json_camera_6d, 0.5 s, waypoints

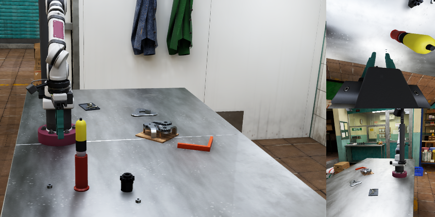R -327 78 1345, -4 96 29, 35 29 -89, 27. Camera 1391, 4 -96 -28
{"arm": {"position": [-0.327, 0.078, 1.345], "rotation": [0.936, -0.068, 0.346, 0.350, 0.286, -0.892], "gripper": 0.027}}

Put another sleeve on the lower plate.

{"arm": {"position": [-0.356, 0.203, 1.330], "rotation": [0.941, -0.056, 0.332, 0.334, 0.280, -0.900], "gripper": 0.027}}
